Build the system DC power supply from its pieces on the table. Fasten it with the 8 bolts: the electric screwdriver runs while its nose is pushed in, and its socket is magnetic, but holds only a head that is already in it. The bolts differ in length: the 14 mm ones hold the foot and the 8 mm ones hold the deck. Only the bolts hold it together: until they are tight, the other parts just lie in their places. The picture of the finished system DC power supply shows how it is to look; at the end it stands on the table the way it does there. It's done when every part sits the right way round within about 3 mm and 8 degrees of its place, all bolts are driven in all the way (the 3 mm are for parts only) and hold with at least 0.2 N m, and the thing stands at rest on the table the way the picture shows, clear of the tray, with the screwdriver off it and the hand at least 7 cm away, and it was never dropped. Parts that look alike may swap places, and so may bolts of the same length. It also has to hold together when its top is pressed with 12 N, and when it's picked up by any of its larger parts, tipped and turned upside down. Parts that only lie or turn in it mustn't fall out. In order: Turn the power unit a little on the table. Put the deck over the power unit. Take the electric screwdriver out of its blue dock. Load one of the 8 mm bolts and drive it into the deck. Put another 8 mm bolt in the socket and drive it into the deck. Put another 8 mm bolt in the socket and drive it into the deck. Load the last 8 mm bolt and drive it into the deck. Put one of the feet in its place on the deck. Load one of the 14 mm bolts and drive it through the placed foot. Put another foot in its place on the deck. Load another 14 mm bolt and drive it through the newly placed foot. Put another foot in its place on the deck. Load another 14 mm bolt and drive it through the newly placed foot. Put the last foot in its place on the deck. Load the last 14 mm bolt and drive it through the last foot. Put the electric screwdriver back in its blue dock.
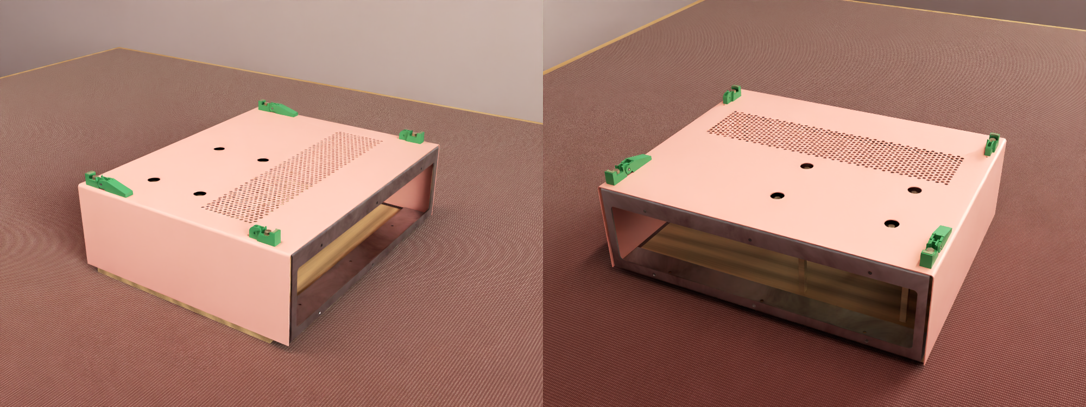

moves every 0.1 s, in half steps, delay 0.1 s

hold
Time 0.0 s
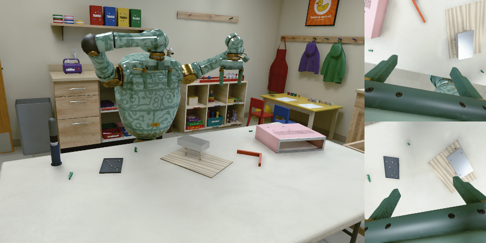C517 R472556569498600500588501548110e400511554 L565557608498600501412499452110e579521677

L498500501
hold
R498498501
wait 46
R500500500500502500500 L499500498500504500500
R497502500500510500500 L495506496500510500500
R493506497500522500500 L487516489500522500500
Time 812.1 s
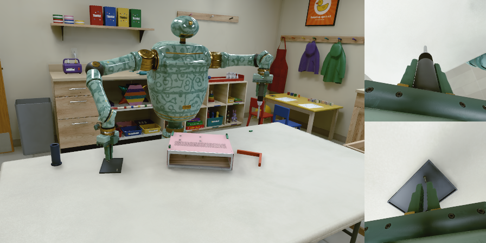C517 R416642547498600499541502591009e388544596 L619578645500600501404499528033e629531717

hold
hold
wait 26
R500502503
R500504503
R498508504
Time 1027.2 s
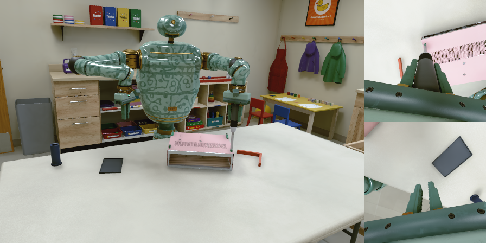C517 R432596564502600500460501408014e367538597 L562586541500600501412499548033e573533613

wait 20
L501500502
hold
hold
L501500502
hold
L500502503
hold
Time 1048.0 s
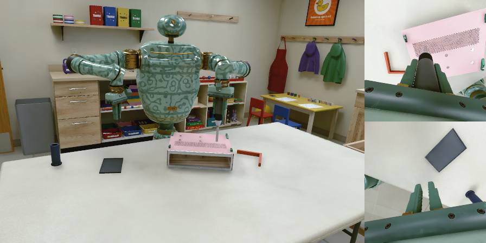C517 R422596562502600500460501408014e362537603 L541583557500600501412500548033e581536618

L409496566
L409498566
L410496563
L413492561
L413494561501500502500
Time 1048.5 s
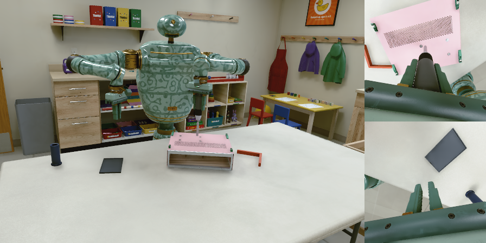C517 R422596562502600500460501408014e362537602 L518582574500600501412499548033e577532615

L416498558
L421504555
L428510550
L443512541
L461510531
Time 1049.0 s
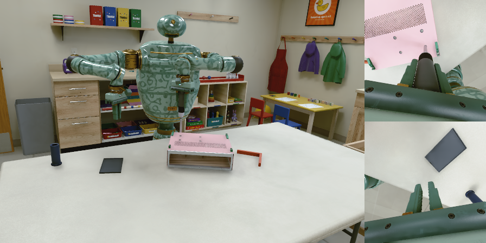C517 R422596562502600500460501408014e362537602 L499584587499600501412499548033e567530611

L478508521
L490506510
hold
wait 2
L501498502
hold
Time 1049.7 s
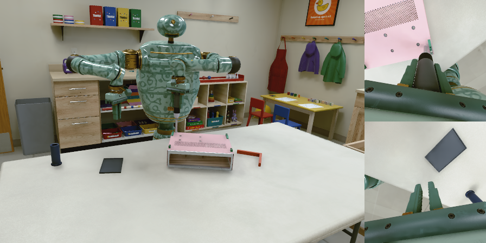C517 R422596562502600500460501408014e362537602 L496586590499600501412499548033e565531610

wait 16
B500498500
B500495501
B500491502
B499487502
B499483502
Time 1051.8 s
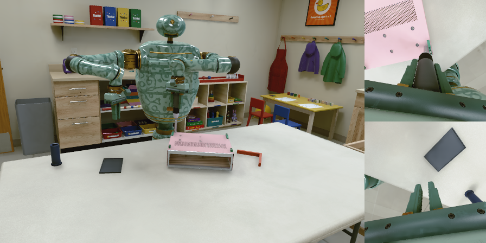C517 R420596561502600500460501408014e359537601 L494586589499600501412499547033e562531610

B499480503
B499476504
B499472505
B499469505
B499466505
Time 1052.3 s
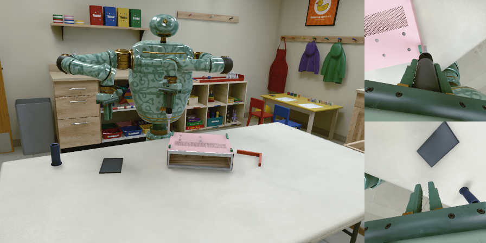C517 R410596558502600500461501408014e347537596 L483586586499600501411499546033e550531608

B499463506
B499460506
B498457507
B498455507
B498453507
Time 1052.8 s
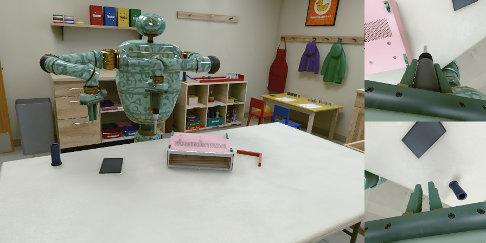C517 R392596551502600500464501407014e328537588 L465586581499600501410499544033e531531604

B498450508
B499448508
B499447508
B498446509
B498445509
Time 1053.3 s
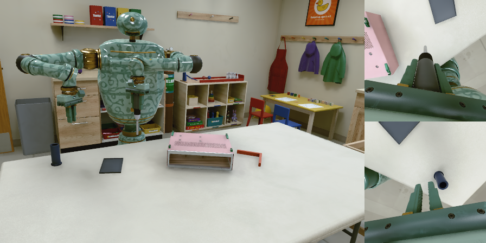C517 R370596542502600501466501406014e304537576 L441586574499600501409499541033e507531599

B498444509
B498443509
B498443509
B498443509
B498443509
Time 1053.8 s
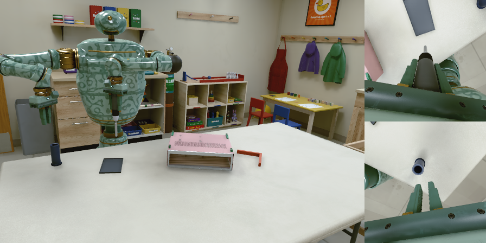C517 R345596531502600501469501405014e278537563 L416586566499600501408499538033e480531593

B498444509
B498445508
B498445508
B498446508
B499449508
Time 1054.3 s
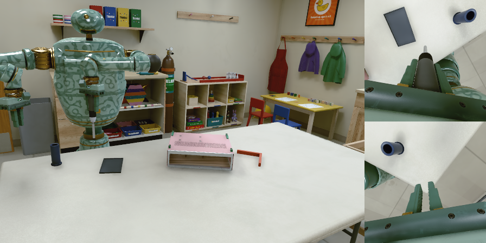C517 R322596519502600501473501404014e254537550 L391586556499600501406499535033e454531585

B499451508
B498452508
B498454507
B499457507
B499460506
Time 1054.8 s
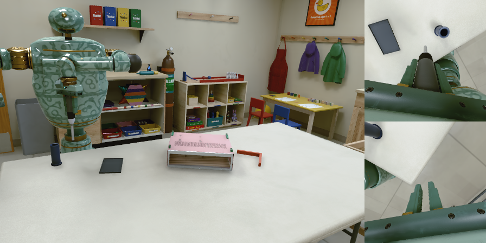C517 R301596509502600501475501403014e233537537 L369586548499600501406499533033e433531579

B498463506
B499465506
B499468505
B499472504
B499476504
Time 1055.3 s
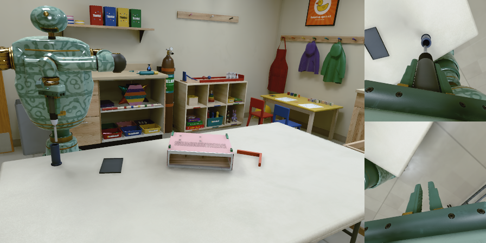C517 R287596500502600501477501403014e219537528 L354586541499600501405499531033e418531573

B499480503
B499483503
B499486502
B500490501
B500495501
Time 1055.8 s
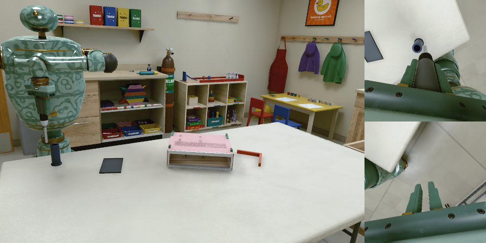C517 R280596496502600501478501402014e212537524 L346586537499600501405499530033e410531571

R501498502
hold
hold
hold
hold
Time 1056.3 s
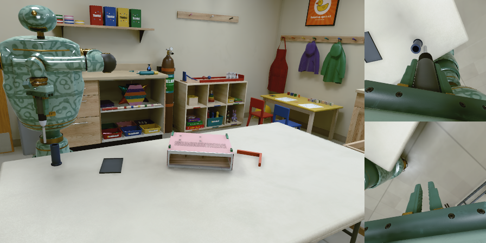C517 R279596496502600501478501402014e212537524 L346586537499600501405499530033e410531571

hold
hold
hold
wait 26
L501498502
L507500503
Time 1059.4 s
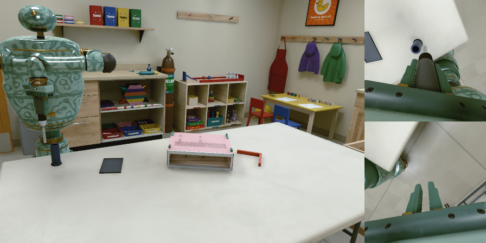C517 R279596496502600501478501402014e212537524 L346586537499600501405499530033e410531571

L515502504
L522502506
L523502508
L523502508
L522504506
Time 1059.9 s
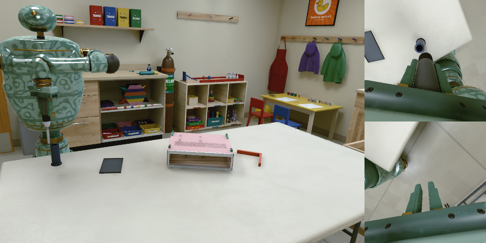C517 R279596496502600501478501402014e212537524 L351588538499600501405499530033e415532574

L524506505
L524512505
L515526504
L504540502
L500548500
